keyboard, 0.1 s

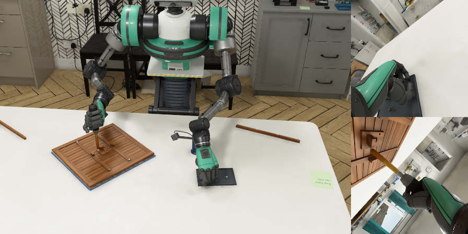R -371 856 1289, -72 4 -69, 69 14 -71, 0, tips 35 65 102, 20 37 69, 5 35 70, -9 30 67, -21 29 65. L 103 1026 1154, 2 99 -12, -22 12 97, 2, tips 17 -34 107, 18 -59 108, 6 -43 74, -10 -40 66, -21 -39 59. Base. Camera 1027, 0 53 85, 100 0 0

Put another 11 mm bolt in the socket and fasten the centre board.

R> d1 f1 s1 L> a1 f1 x1 index 0 0 -1
